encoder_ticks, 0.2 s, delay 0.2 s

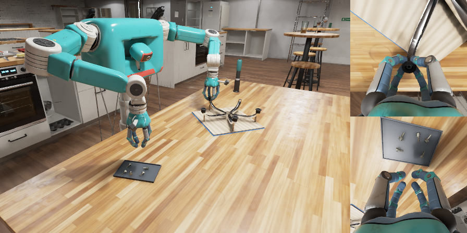R joints 57 72 -73 104 -99 71 58, 425 -371 87, 0 0 -100, -97 24 0, 22, tips 0 -18 123, 17 0 123, 0 18 123, -18 0 123. L joints 66 57 -81 107 -104 73 20, 419 240 80, 0 0 -100, 70 -71 0, 17, tips 0 14 122, 13 0 122, 0 -16 122, -18 0 122. Torso joints 465. Base. Camera 930 -890 512, -51 76 -41, 83 56 0
2693,2871,1216,3230,919,2851,2710,22,0,-18,123,17,0,123,0,18,123,-18,0,123,2796,2693,1129,3270,869,2878,2277,17,0,14,122,13,0,122,0,-16,122,-18,0,122,465,0,0,2048

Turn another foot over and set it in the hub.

2693,2870,1216,3228,919,2851,2709,22,0,-17,123,17,0,123,0,18,123,-17,0,123,2787,2682,1123,3255,856,2869,2275,2,0,8,120,-1,-4,115,-3,-1,115,-1,-4,114,465,0,0,2048
